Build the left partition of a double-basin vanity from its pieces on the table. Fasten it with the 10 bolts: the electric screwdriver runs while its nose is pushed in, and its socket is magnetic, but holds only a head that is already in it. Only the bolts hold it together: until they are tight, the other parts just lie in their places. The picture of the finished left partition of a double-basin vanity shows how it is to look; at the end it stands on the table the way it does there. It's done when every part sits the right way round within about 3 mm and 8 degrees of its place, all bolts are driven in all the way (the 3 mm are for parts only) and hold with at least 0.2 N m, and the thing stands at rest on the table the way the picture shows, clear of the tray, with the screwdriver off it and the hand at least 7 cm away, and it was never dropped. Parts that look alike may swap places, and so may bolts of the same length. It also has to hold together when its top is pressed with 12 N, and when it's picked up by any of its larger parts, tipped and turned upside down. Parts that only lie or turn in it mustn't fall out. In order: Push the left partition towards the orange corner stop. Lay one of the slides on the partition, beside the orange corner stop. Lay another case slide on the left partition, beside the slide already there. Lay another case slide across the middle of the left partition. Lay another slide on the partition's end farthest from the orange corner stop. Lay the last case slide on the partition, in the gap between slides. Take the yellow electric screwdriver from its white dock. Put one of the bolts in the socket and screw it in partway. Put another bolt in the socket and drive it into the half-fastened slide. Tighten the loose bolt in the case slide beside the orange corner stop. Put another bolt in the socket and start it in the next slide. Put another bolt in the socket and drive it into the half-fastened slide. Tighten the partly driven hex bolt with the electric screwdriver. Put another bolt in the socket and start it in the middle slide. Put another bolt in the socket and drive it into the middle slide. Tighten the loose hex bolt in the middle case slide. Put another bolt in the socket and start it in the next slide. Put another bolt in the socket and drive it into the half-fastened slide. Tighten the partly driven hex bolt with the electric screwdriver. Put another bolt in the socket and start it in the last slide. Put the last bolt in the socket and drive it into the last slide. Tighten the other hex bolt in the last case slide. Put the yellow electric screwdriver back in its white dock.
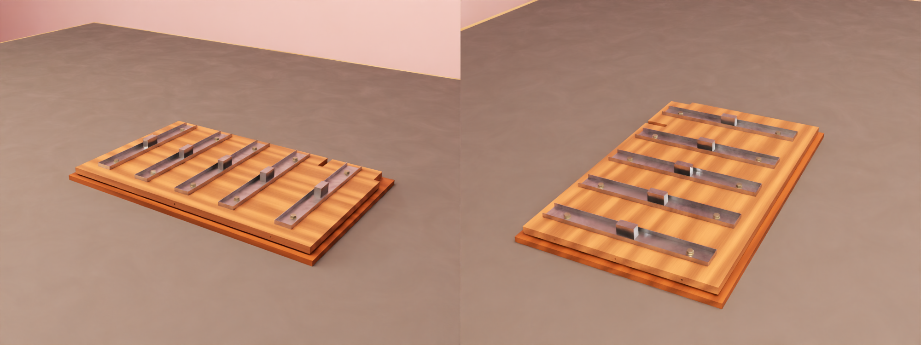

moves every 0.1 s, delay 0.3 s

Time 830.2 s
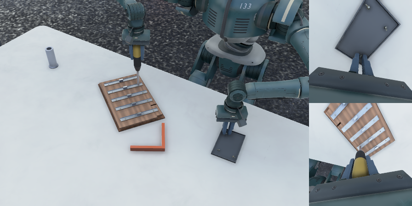C544 R483692522500600501400500504033e462644593 L575731451501600499400501504010e648663447

L500501500500500500496
R500501500
R500498500
hold
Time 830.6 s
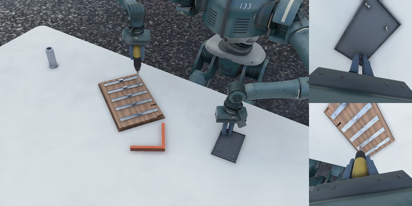C544 R483692522500600501400500504033e462644593 L575732451501600499400501504010e648664447

hold
hold
hold
L500499500
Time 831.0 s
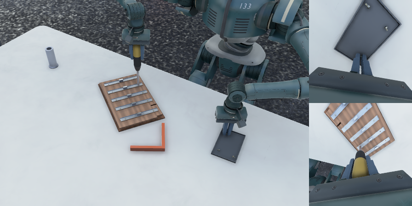C544 R483692522500600501400500504033e462644593 L575732451501600499400501504007e648664447

L500498500
L500495498
L500493495
L500497494
L500503495
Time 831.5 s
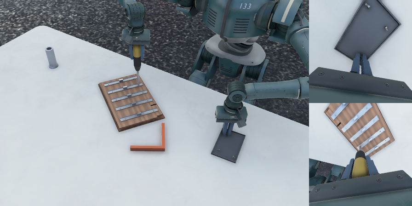C544 R483692522500600501400500504033e462644593 L575732451501600499400501504006e648664447

L500506497e499498499
Re500496501 L500504498
L500502499
L500501500500500500504
